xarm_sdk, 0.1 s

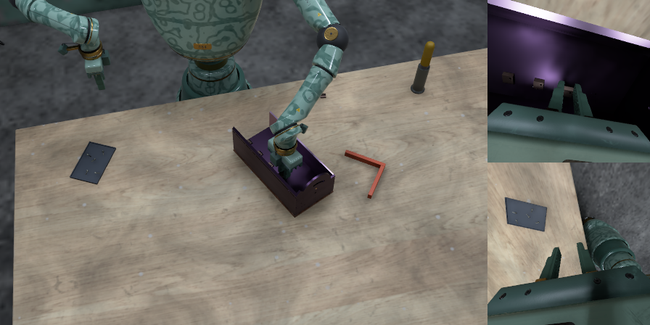R 338 -297 212, 0 0 -100, -98 -21 0, 32. L 538 279 39, 0 0 -100, 77 63 0, 18. Base. Camera 1641 265 1621, -58 -6 -81, -6 100 -3
right.set_servo_cartesian([337.8, -296.9, 212.5, 180.0, 0.1, -77.7])
right.set_gripper_position(246)
left.set_servo_cartesian([538.3, 279.0, 38.5, 179.8, 0.1, 129.2])
left.set_gripper_position(142)
base.move(0.0, 0.0, 0.0)

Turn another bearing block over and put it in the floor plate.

right.set_servo_cartesian([337.9, -297.0, 212.4, 179.9, 0.1, -77.7])
left.set_servo_cartesian([538.6, 279.0, 31.0, 179.8, 0.1, 129.2])
left.set_gripper_position(66)
base.move(0.1, -0.2, 0.0)
